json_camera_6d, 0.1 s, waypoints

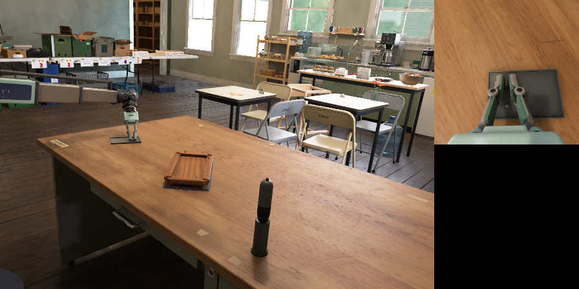R -428 -35 1833, 16 94 -31, -94 5 -33, 11. Base. Camera 578, 6 -95 -31
{"arm": {"position": [-0.428, -0.035, 1.833], "rotation": [0.298, -0.345, -0.890, -0.941, 0.048, -0.334], "gripper": 0.011}, "base": [0.000, 0.000, 0.000]}

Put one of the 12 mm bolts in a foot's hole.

{"arm": {"position": [-0.432, -0.035, 1.831], "rotation": [0.450, -0.359, -0.817, -0.849, 0.112, -0.517], "gripper": 0.010}, "base": [0.000, 0.000, 0.000]}
